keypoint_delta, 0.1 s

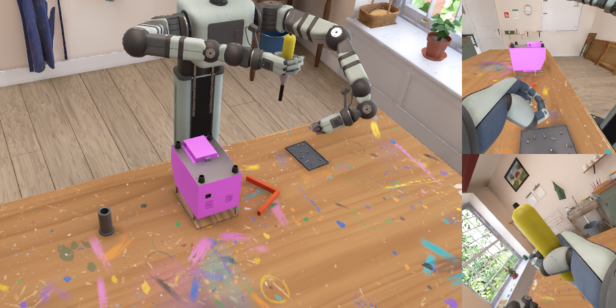R 258 734 1370, 94 -1 34, 34 -1 -94, 0, tips 13 37 102, 18 40 104, 6 39 103, -10 37 100. L 361 1066 1493, -55 66 50, 69 3 72, 0, tips 15 -35 90, 16 -45 91, 6 -37 53, -9 -36 47. Base. Camera 1218, 4 63 78, 100 -7 0

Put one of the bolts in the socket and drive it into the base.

R500499500499501500499501500t506521490i497474481m498495496r500500500 L505501498482488496484488494t500495498i500505497m500500500r500500500 B500500500
